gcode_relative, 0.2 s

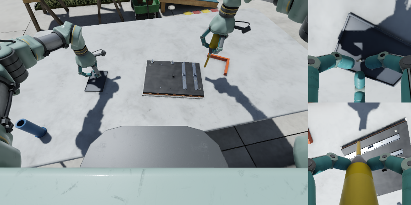R 636 -269 935, -2 1 -100, -53 85 1, 28, tips 0 -23 131, 19 10 132, -19 10 132. L 617 335 781, 0 0 -100, -58 -81 0, 20, tips 0 18 133, 15 -9 132, -15 -9 132. Base. Head 0 59. Camera 96 0 1343, 52 0 -86, 0 -100 0

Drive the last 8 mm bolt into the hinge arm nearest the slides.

T1 G91 G1 X0.0 Y0.0 Z0.0 A0.0 B0.0 C0.0 S12.8
T2 G91 G1 X-0.3 Y-0.3 Z5.1 A0.1 B0.0 C15.7 S24.4
T2 M100 (index) 1.4 -0.8 0.1
T2 M100 (middle) -1.4 -0.8 0.2
